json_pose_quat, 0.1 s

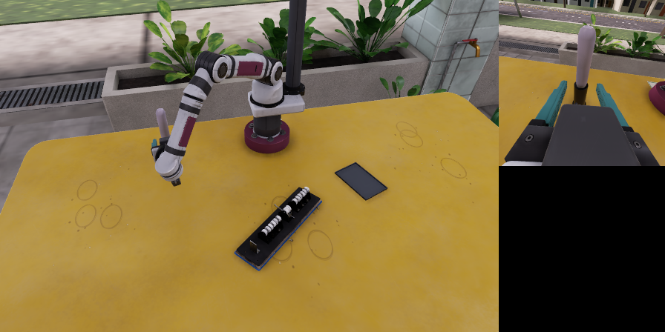R 115 -356 142, -93 -9 -35, -9 100 -1, 58. Camera 1053 -237 860, -73 11 -68, 18 98 -2
{"arm": {"position": [0.115, -0.356, 0.142], "rotation": [0.568, 0.036, -0.822, 0.029], "gripper": 0.058}}

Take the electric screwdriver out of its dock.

{"arm": {"rotation": [0.568, 0.037, -0.822, 0.029]}}
